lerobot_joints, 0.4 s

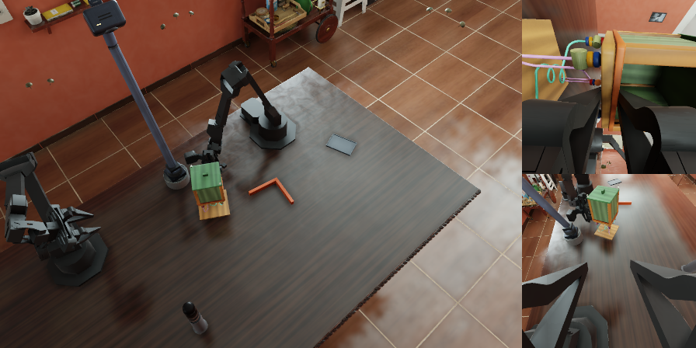R joints -13 -44 122 51 105 -87, 192 -344 313, 3 76 -65, 100 -5 -1, 50. L joints 100 23 137 59 -79 72, 160 59 99, 73 -68 0, -1 -1 100, 14. Camera 941 -272 1317, -46 34 -82, 63 77 -3
{"right_j1.pos": -12.7, "right_j2.pos": -44.0, "right_j3.pos": 122.4, "right_j4.pos": 50.7, "right_j5.pos": 105.2, "right_j6.pos": -87.3, "right_grip.pos": 76, "left_j1.pos": 100.1, "left_j2.pos": 23.1, "left_j3.pos": 136.8, "left_j4.pos": 58.5, "left_j5.pos": -79.2, "left_j6.pos": 72.4, "left_grip.pos": 21}

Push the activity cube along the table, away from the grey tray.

{"right_j1.pos": -12.7, "right_j2.pos": -44.0, "right_j3.pos": 122.3, "right_j4.pos": 50.7, "right_j5.pos": 105.2, "right_j6.pos": -87.3, "right_grip.pos": 77, "left_j1.pos": 100.1, "left_j2.pos": 23.1, "left_j3.pos": 136.8, "left_j4.pos": 58.5, "left_j5.pos": -79.2, "left_j6.pos": 72.4, "left_grip.pos": 15}
